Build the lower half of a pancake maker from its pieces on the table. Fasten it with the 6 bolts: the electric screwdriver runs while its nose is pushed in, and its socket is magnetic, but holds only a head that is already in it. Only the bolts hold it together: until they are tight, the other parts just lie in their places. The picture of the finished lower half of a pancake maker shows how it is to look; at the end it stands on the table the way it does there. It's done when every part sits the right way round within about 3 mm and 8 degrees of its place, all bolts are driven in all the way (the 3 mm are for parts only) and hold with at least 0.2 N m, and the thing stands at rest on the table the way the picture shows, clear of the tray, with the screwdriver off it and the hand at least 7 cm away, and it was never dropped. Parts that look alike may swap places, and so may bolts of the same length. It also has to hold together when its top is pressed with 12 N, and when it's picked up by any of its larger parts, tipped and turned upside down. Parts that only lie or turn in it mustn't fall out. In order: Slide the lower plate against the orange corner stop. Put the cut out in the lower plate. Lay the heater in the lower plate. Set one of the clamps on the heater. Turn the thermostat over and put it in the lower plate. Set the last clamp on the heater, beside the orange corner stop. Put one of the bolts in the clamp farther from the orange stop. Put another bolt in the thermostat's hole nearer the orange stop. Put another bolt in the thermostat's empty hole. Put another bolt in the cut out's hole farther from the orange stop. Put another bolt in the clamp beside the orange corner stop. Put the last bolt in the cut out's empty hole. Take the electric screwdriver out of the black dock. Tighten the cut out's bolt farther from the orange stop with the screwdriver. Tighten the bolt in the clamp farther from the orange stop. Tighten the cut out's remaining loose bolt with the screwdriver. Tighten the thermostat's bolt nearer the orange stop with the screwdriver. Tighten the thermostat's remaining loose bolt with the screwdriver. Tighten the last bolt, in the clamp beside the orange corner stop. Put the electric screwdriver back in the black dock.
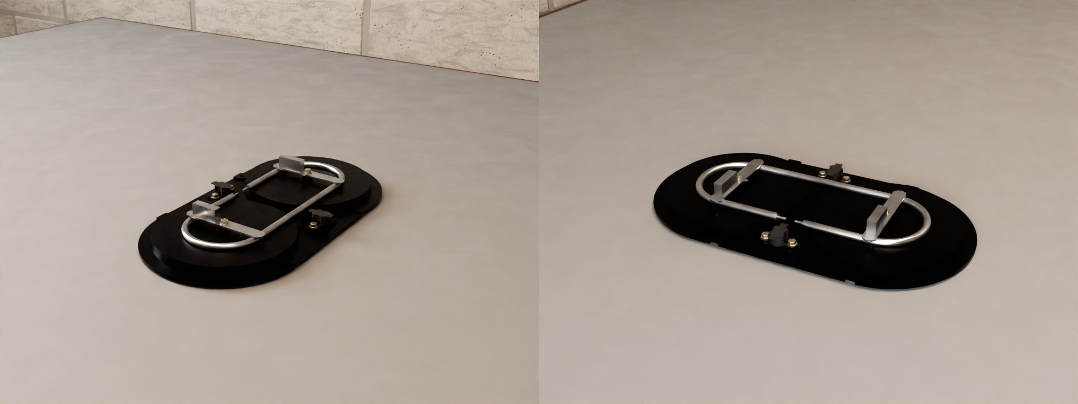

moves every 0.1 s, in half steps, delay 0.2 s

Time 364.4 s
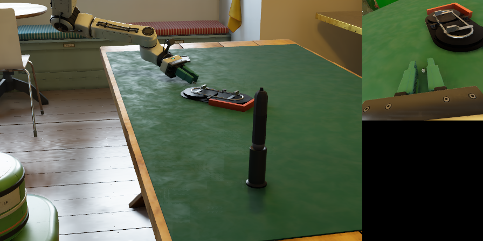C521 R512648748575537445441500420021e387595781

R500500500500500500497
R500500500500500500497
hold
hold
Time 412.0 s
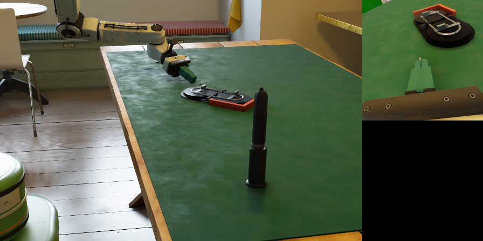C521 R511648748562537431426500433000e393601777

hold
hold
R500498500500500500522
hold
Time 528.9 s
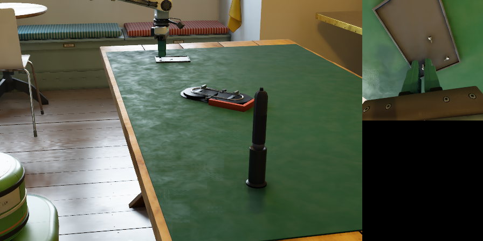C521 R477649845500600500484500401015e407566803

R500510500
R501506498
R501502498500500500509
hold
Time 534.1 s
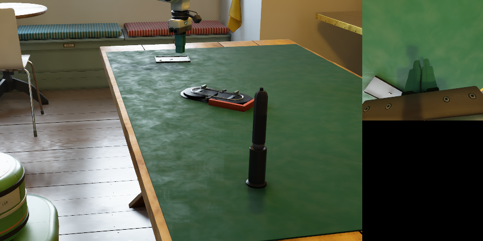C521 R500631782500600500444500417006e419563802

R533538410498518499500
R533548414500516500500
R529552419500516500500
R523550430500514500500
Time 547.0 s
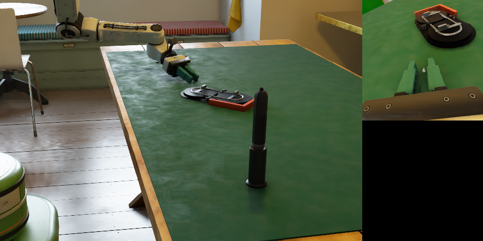C521 R511648748564537432427500432022e393601777

R500498500500500500497
hold
hold
R501500498500500500509
hold
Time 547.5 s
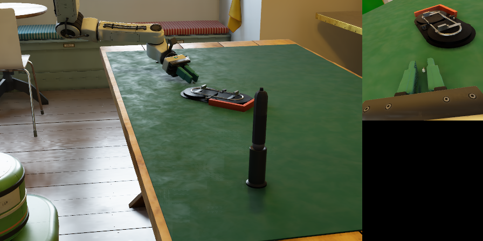C521 R511648748564537432427500432021e392601777

R500500500500500500497
hold
hold
R500500500500500500496
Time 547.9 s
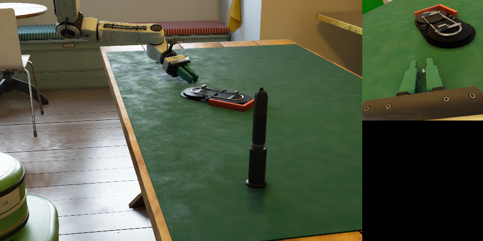C521 R511648748564537432427500432018e393601777

hold
R500500500500500500497
hold
R500498500500500500497
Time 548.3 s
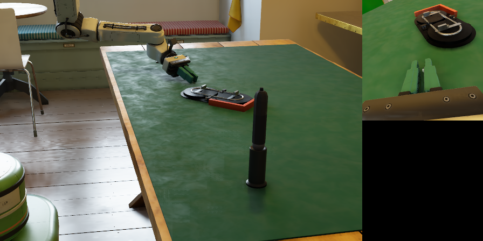C521 R511648748564537432427500432009e393601777

hold
R500498500500500500497
hold
hold
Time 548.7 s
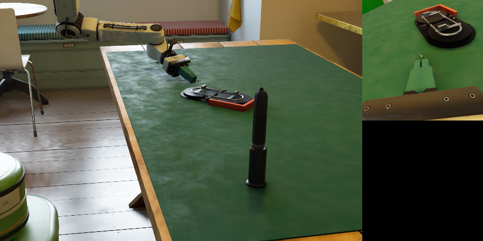C521 R511648748564537432427500432000e393601777

hold
hold
hold
hold
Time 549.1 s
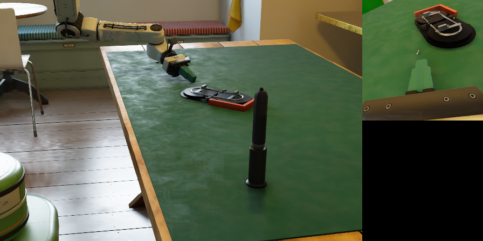C521 R511648748564537432427500432000e393601777

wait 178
R499492497
R499486497504500501500
R500482500508498507500
R501482498514494514519
R501482496525490525500e504448551
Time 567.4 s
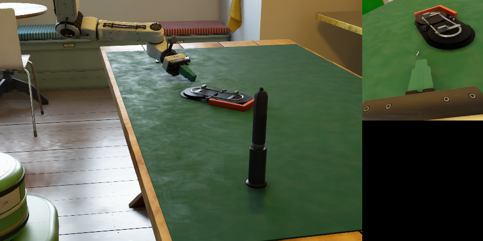C521 R511646748563539433427500431000e392598780

R503486493533488532500
R507490492535486537500e536468533
R508496495537484542500
R510498497538480545500
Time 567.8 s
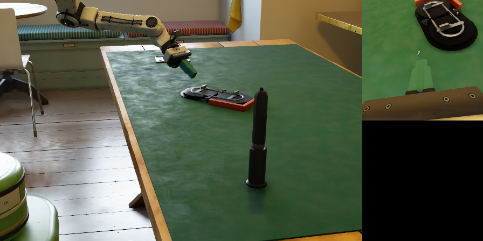C521 R512643747558561446432500427003e395589789

R510498497538474547500
R510498497531466542500
R508500495522458537500
R509500493513446527500
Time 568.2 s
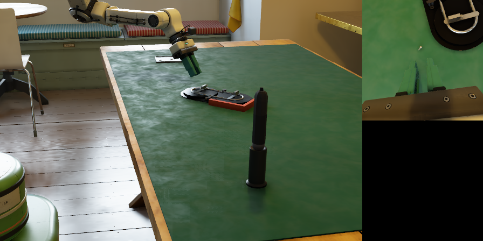C521 R514643746539588473444500417019e412587791

R509502493508438518500
R509502493503434514500e536542456
R509500493502432511500
R509500493500430511500
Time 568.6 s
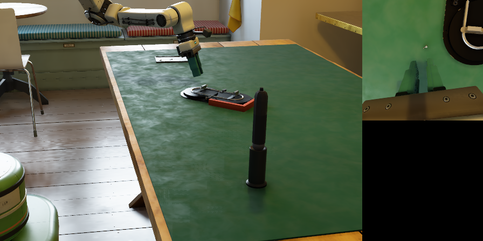C521 R516643745529596494480500402019e423593784

R508500495500430511500
R507500492498432512500e545502479
R507500492496432511500e552474505
R508500495496432509500e553458518
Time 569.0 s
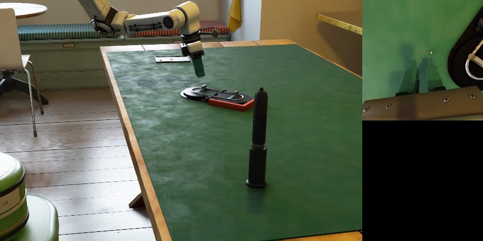C521 R517643744521598506530500405019e431598777

R509502493495430509500e551462513
R510502491493430508500e543468506
R510506491491432507500e532484495
R510510491489432506500
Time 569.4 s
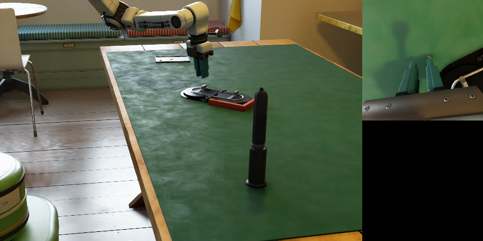C521 R519643743511599510567500426019e439592779

R510516491487432506500
R509516493488440504500
R507516494490450503500
R506512496493462502500
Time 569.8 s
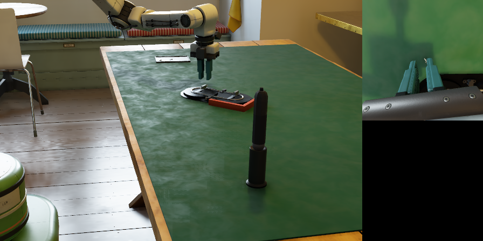C521 R522646741501600505596500472019e444594774

R503508497496474500500
hold
hold
hold
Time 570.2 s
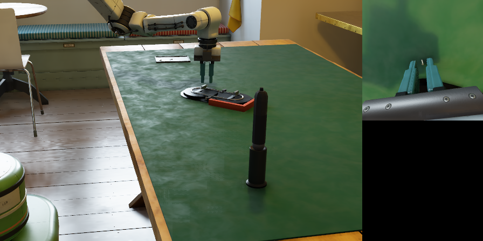C521 R523648740500600500600500496019e443597771

R500500500500500500500
hold
hold
R500498500
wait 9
R498500499500498500500
R492502499500496500500e495498509
R486504497500494500500e490494513
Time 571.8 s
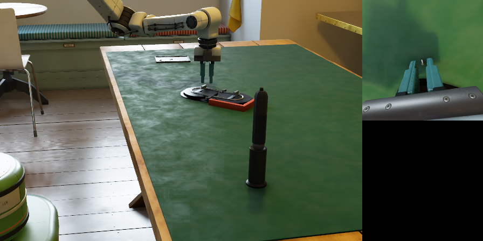C521 R523648740500600500600500496019e444597771

R484504498500492500500e490494513
R486506497500492500500
R492506499
R498506499
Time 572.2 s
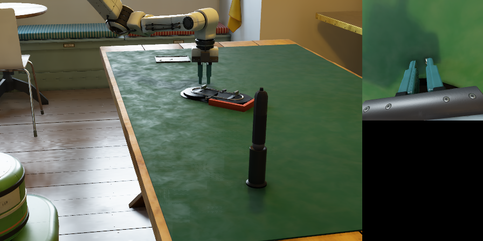C521 R520649739500600500600500501019e442596773

R500504500
hold
hold
hold
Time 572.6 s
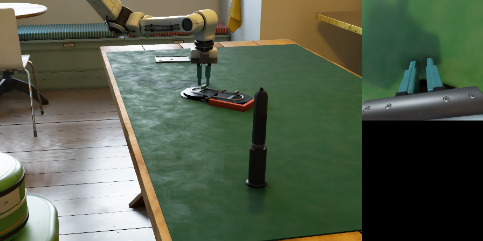C521 R519650739500600500600500502019e441597773

hold
R502502501
hold
R504502500
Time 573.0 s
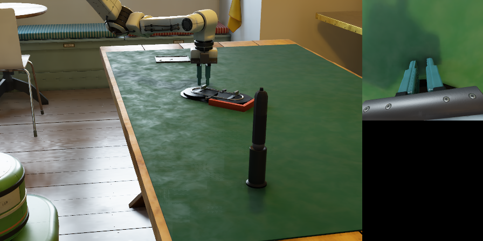C521 R519650739500600500600500502019e441597773

hold
R503502499
hold
R500500500
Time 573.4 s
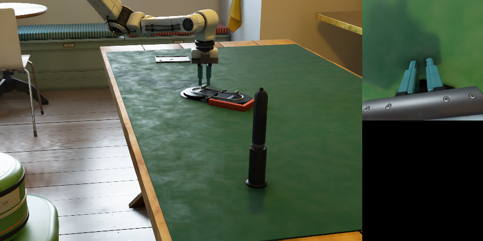C521 R520650739500600500600500502019e442597773

R500496500
R504492501
R514488501
R519490501
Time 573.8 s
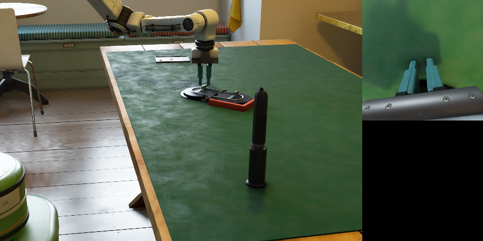C521 R520649739500600500600500502019e442597773

R513494501
hold
R502498501
hold
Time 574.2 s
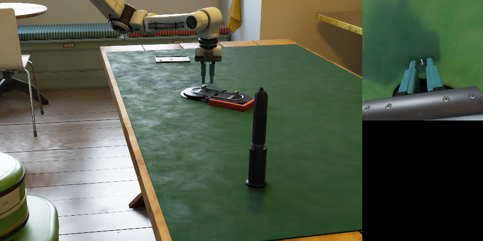C521 R523648740500600500600500502019e445595773

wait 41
R498500499500500500497
R498502499500492500500
R500504500500482500500
R502510501500478500497
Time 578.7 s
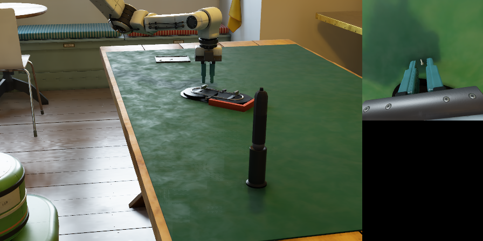C521 R523648740500600500600500503019e445595773

R500514500500480500500
R500514500500486500500
R500512500
hold
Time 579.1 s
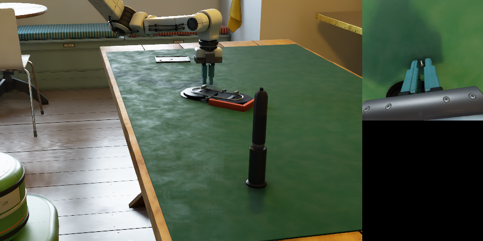C521 R523650740500600500599500516013e444597771

hold
R500500500500500500503
R500500500500500500503
R500500500500500500503
R500500500500500500503
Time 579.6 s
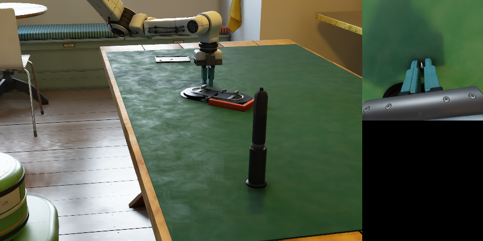C521 R523652740500600500598500518013e444598770

R500500500500500500497
hold
hold
R500500500500500500497
hold
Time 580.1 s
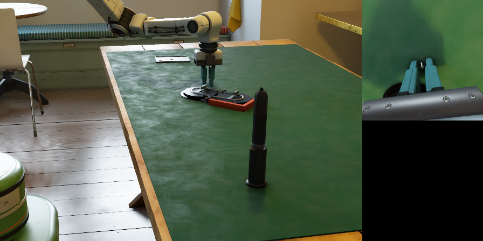C521 R523652740500600500598500518015e444598770

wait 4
R498500499500500500497
hold
hold
R500500500500500500507
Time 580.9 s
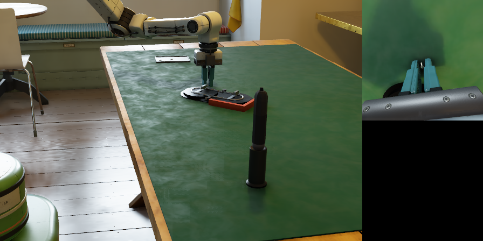C521 R523652740500600500598500518013e444598770

hold
R500500500500500500497
hold
hold
R500500500500500500507
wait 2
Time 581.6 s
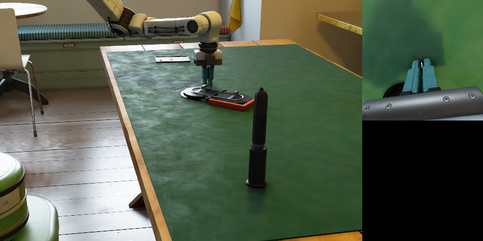C521 R523652740500600500598500518009e444598770

R500500500500500500507
R500500500500500500507
hold
hold
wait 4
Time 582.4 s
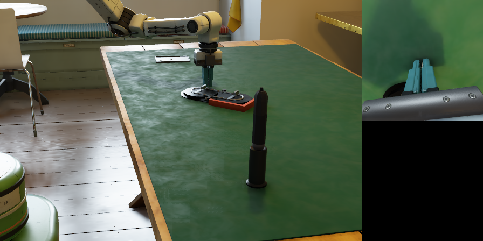C521 R523652740500600500598500518006e444598770

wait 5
R499494502
R499488502
R499478502500504500500
R498474499500508500500
R497474503500520500500
R494478504500534500500
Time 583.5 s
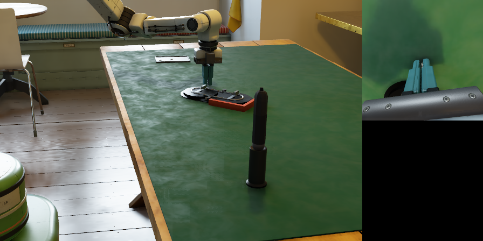C521 R523649740500600500598500517006e444597771

R492486505500548500500
R491494507500560500500
R488500508499566502500
R488500508500570500500
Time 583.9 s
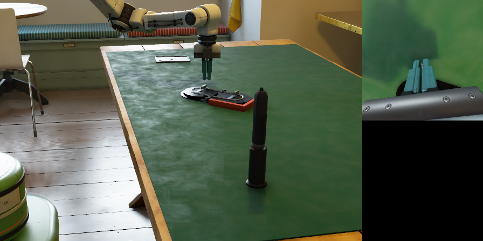C521 R522645741500600500599500489006e444592776

R489500506500570500500
R488502508500570500500
R488504508500570500500
R488502508498572499500
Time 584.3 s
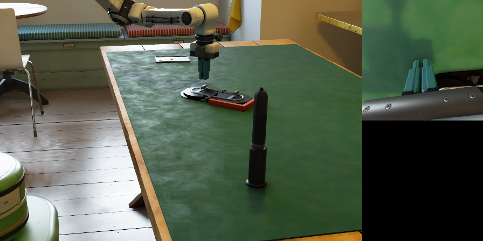C521 R520645742500600500585500448006e443588781

R488500508500572500500
R487500510500570500500
R486502509500570500500
R488502508500570500500
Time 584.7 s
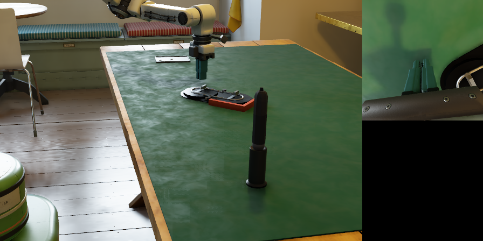C521 R517646744500600500549500413006e443581786

R488502508500570500500
R488502508499570502500
R488502508499570502500
R491502507500570500500
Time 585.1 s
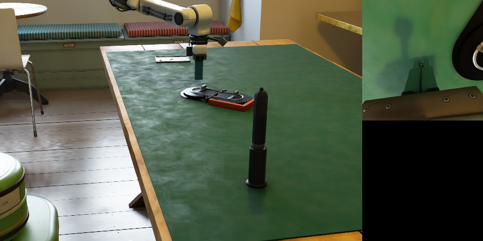C521 R515646746500600500494500400006e443573791

R491502507500570500500
R488504508498566499500
R489508506498554499500
R493512506500540500500
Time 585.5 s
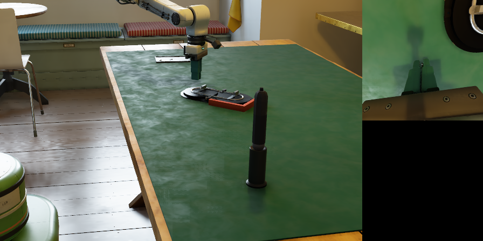C521 R513647748500600501452500412006e443567793

R497514503500524500500
R497516503500512500500
R499514502
R500508500
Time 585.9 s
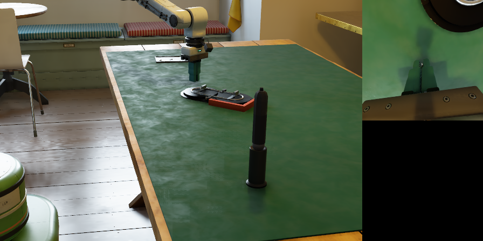C521 R511649749500600500427500431006e444564795

R501504498
hold
R500500500
hold
